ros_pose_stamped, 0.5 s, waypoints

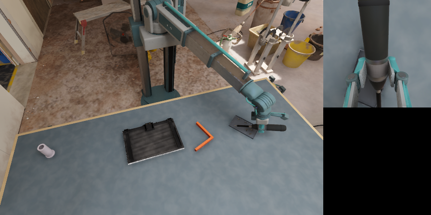R 840 345 86, 9 34 -94, 85 -52 -11, 34. Base. Camera 1177 -277 909, -59 14 -79, 27 96 -3
pose: {position: {x: 0.8397, y: 0.3451, z: 0.0859}, orientation: {x: -0.864, y: -0.472, z: -0.121, w: 0.129}}
gripper: {position: 0.0337}
base: {forward: 0.0000, left: 0.0000, turn_left: 0.000}

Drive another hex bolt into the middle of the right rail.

pose: {position: {x: 0.8256, y: 0.2958, z: 0.1032}, orientation: {x: -0.703, y: -0.688, z: -0.181, w: 0.000}}
gripper: {position: 0.0000}
